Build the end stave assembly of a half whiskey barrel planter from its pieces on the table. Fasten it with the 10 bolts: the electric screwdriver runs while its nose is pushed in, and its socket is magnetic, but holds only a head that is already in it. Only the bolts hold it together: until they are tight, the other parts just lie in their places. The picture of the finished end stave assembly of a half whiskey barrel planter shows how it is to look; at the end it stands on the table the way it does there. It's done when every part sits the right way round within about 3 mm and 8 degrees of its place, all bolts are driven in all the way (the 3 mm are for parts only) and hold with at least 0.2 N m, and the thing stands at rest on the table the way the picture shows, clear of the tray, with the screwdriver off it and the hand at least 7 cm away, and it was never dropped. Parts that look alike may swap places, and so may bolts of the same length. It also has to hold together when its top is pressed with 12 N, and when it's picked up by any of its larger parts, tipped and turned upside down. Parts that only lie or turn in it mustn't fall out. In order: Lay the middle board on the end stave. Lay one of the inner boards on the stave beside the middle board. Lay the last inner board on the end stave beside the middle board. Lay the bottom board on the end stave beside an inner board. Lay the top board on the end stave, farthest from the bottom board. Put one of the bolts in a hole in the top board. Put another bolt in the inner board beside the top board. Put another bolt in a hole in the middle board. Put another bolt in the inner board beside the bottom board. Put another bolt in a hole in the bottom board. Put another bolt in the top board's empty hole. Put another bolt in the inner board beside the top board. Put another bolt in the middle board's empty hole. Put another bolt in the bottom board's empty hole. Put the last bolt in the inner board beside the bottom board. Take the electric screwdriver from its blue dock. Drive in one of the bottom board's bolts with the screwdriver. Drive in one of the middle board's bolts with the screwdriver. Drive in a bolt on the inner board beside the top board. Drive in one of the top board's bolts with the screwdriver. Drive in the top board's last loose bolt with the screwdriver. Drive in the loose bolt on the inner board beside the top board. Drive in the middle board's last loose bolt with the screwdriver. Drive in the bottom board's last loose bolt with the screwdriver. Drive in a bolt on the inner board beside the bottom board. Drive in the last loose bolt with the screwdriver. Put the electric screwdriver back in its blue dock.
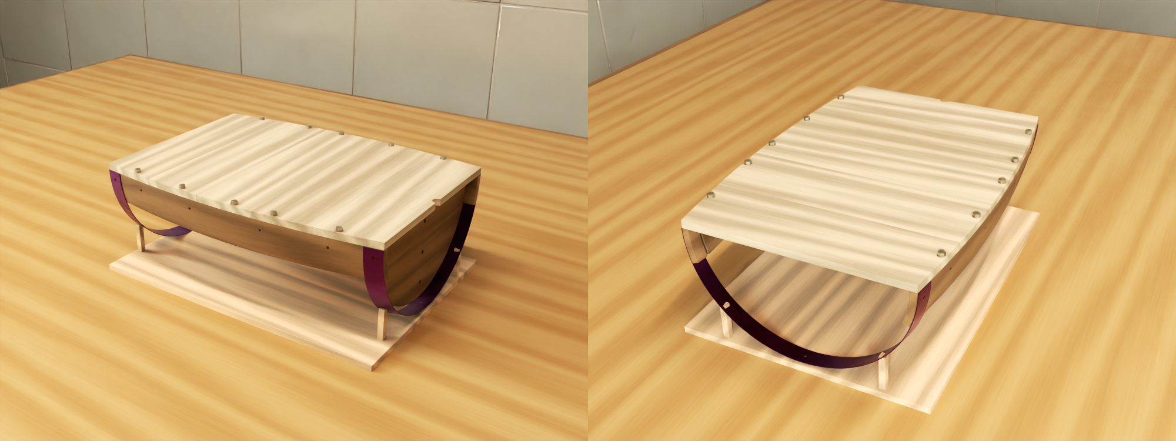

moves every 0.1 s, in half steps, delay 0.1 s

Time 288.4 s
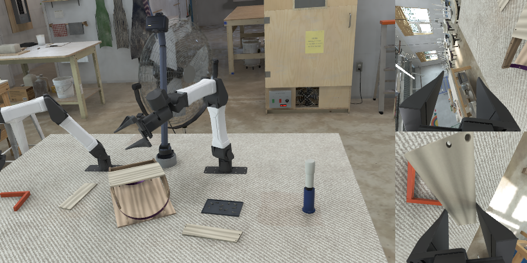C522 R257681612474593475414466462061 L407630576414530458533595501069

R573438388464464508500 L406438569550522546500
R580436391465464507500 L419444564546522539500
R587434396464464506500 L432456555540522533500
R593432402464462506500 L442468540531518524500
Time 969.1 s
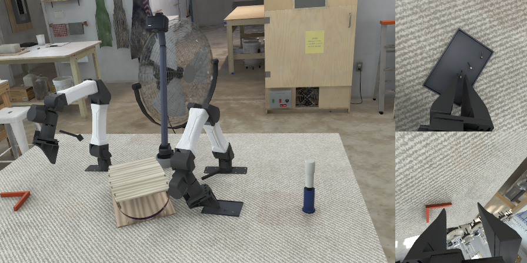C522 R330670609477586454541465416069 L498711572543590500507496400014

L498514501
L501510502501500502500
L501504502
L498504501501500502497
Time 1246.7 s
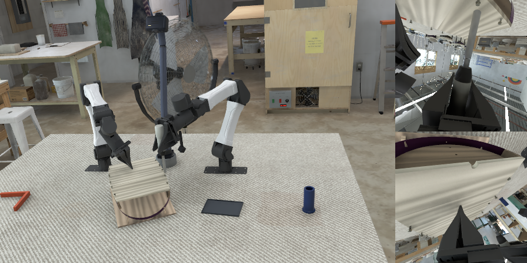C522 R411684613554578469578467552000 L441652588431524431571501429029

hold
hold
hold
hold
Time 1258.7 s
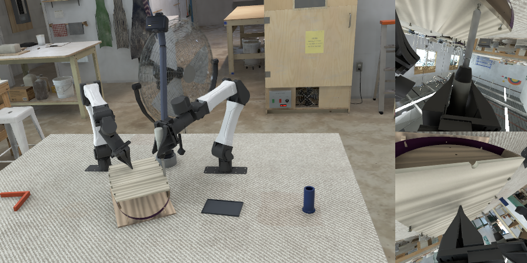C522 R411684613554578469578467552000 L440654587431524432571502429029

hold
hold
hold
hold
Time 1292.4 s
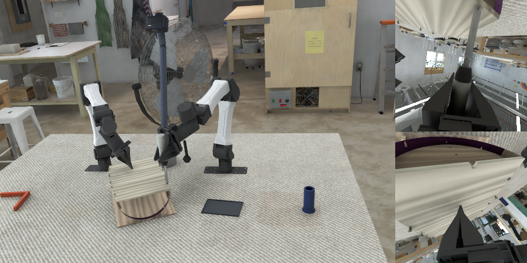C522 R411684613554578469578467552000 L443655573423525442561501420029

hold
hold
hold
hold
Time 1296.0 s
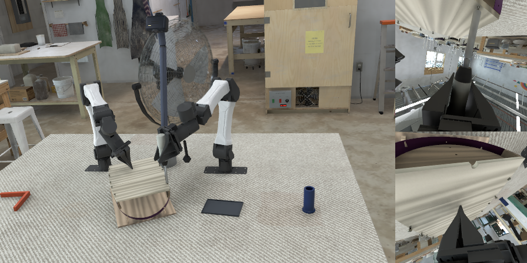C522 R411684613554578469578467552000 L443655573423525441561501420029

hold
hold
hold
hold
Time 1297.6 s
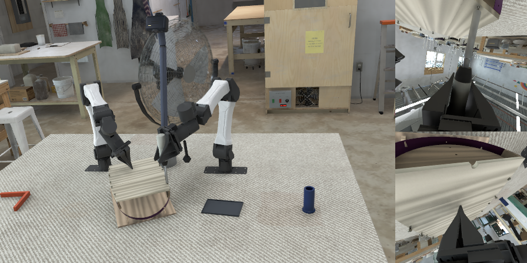C522 R411684613554578469578467552000 L443655573423525441561501420029

hold
hold
hold
hold
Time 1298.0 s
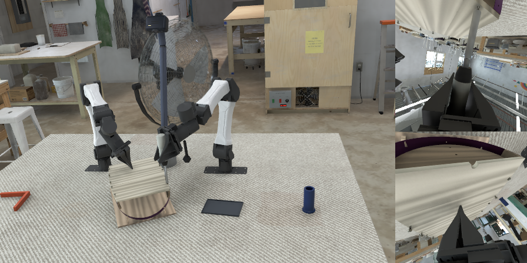C522 R411684613554578469578467552000 L443655573423525441561501420029

hold
hold
hold
hold
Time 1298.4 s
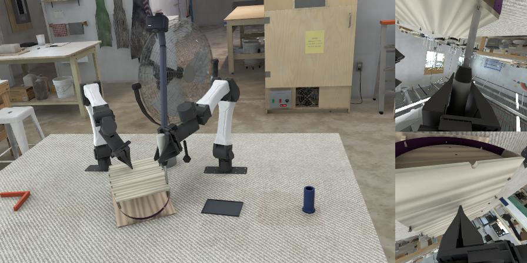C522 R411684613554578469578467552000 L443655573423525441561501420029

hold
hold
hold
hold
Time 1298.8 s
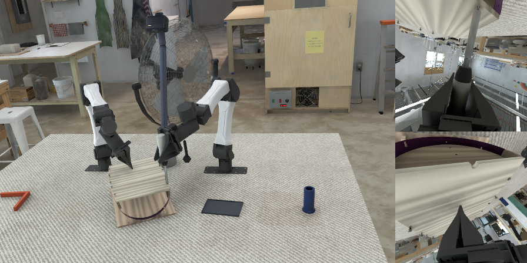C522 R411684613554578469578467552000 L443655573423525441561501420029

L494476494
L502490499496500502500
L506510506502502499500
L509536513511502494500
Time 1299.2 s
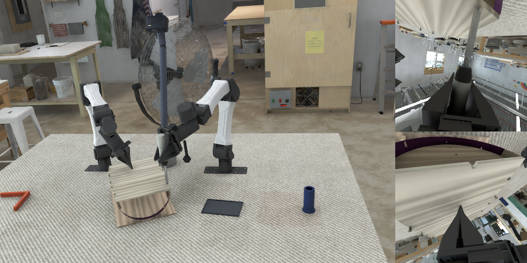C522 R411684613554578469578467552000 L443656573423525441561501421029

L512566518519500490500
L519594526529498482500
L525620534538498477500
L531640540544498472500
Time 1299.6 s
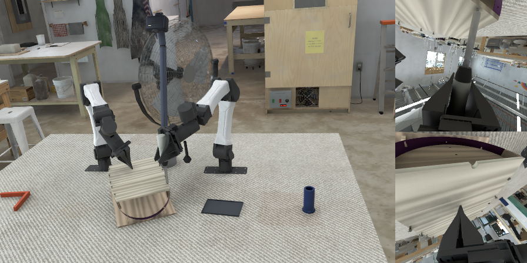C522 R411684613554578469578467552000 L443657573423525442560501420029

L533654548549498469500
L535656547
L535656544
L534656545551498468500
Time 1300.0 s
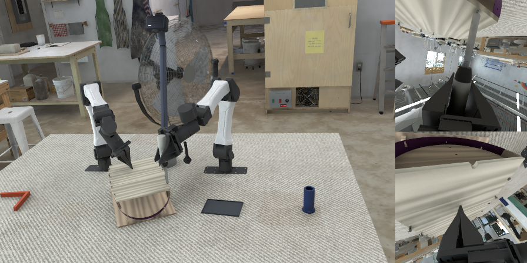C522 R411684613554578469578467552000 L444657573423525442560501420029

hold
hold
hold
hold
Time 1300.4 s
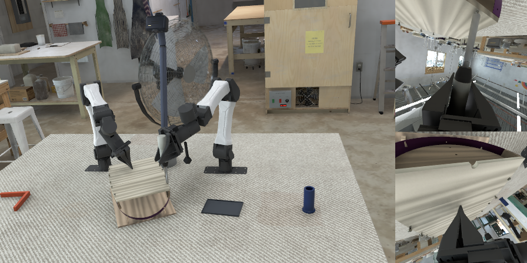C522 R411684613554578469578467552000 L443657574423525442560501420029

hold
hold
hold
hold
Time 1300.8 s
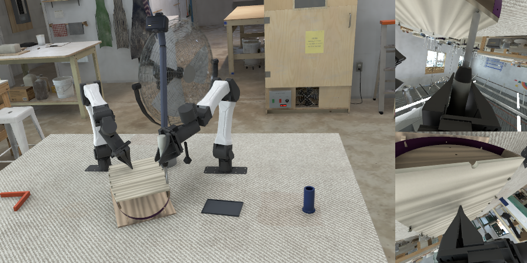C522 R411684613554578469578467552000 L443658574423525442560501420029

hold
hold
hold
hold
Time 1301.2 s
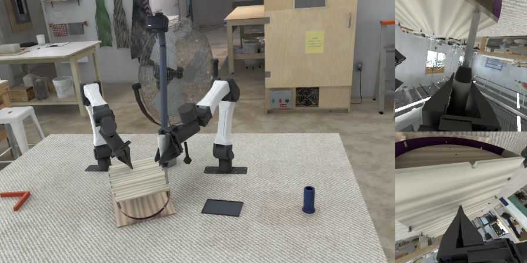C522 R411684613554578469578467552000 L443658574423525442560501420029

hold
hold
hold
hold
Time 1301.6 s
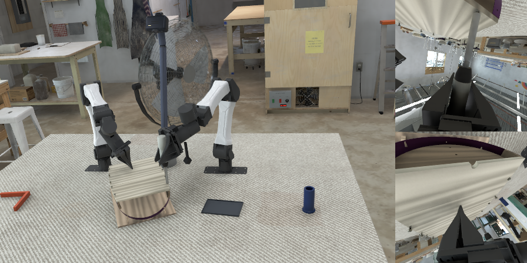C522 R411684613554578469578467552000 L443658573423525442560501420029

hold
hold
hold
hold
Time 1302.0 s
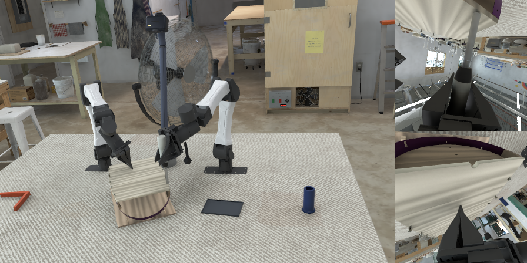C522 R411684613554578469578467552000 L443658573423525442560501420029

hold
hold
hold
hold
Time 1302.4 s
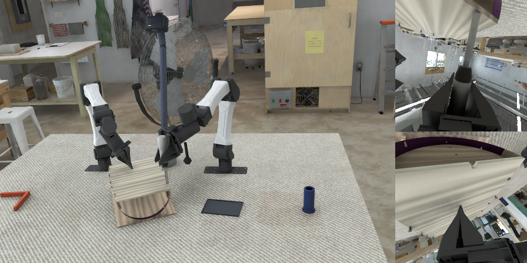C522 R411684613554578469578467552000 L443658573423525442560501420029

hold
hold
hold
hold
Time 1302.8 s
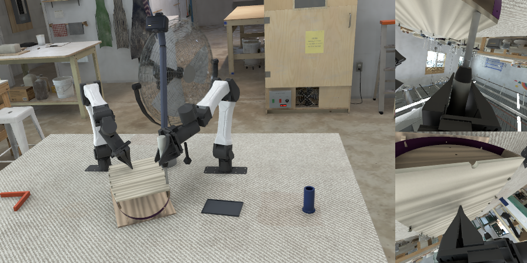C522 R411684613554578469578467552000 L443658573423525442560501420029

hold
hold
hold
hold
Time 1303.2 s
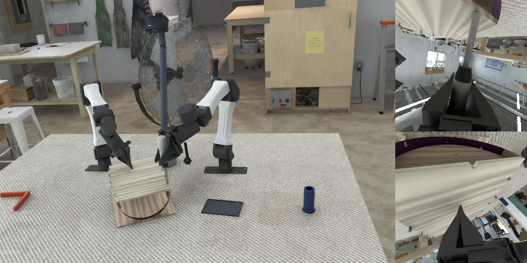C522 R411684613554578469578467552000 L443658573423526442560501420029

hold
hold
hold
hold
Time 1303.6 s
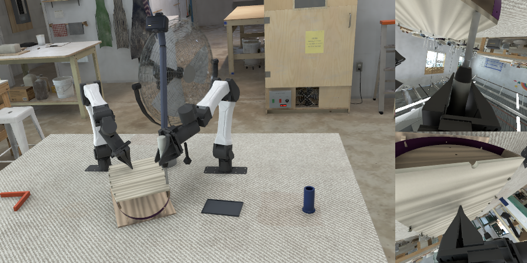C522 R411684613554578469578467552000 L443658573423526442560501420029

hold
hold
hold
hold
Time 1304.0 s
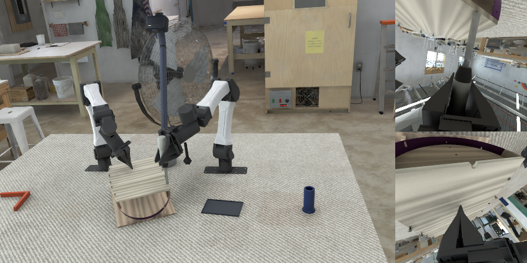C522 R411684613554578469578467552000 L443658573423526442560501420029

hold
hold
hold
hold
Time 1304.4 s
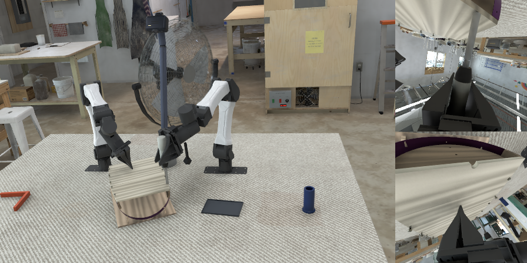C522 R411684613554578469578467552000 L443658573423526442560501420029

hold
hold
hold
hold
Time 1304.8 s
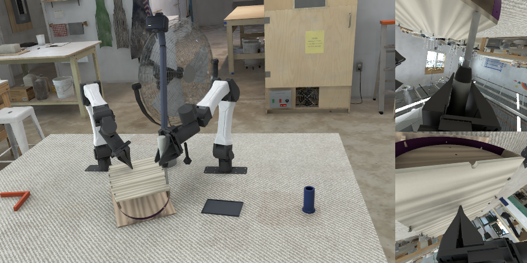C522 R411684613554578469578467552000 L443658573423526442560501420029

hold
hold
hold
hold
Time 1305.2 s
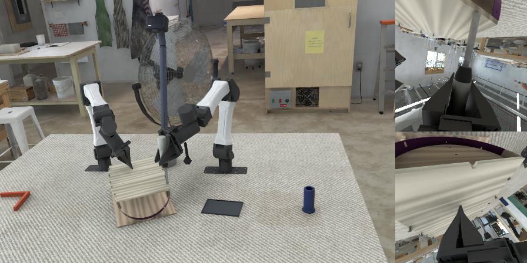C522 R411684613554578469578467552000 L443658573423526442560501420029

hold
hold
hold
hold
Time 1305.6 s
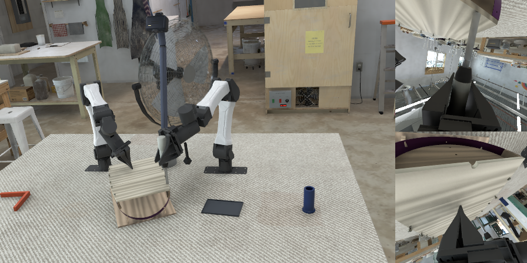C522 R411684613554578469578467552000 L443658573423526442560501420029

hold
hold
hold
hold
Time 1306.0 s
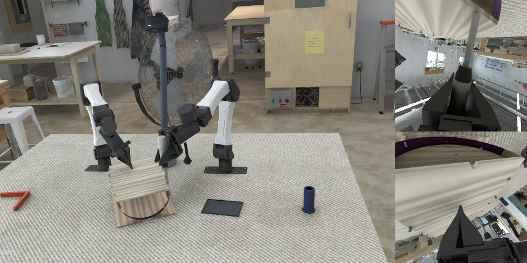C522 R411684613554578469578467552000 L443658573423526442560501420029

hold
hold
hold
hold
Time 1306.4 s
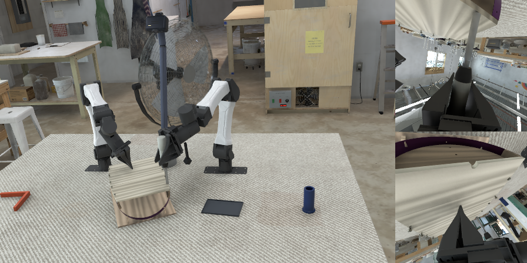C522 R411684613554578469578467552000 L443658573423526442560501420029

hold
hold
hold
hold
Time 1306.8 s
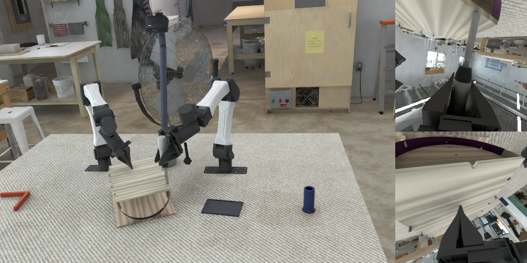C522 R411684613554578469578467552000 L443658573423526442560501420029

hold
hold
hold
hold
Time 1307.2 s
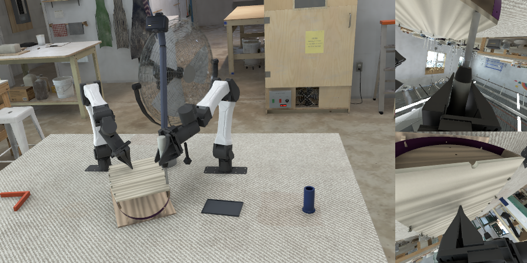C522 R411684613554578469578467552000 L443658573423526442560501420029

hold
hold
hold
L529628537542496473500
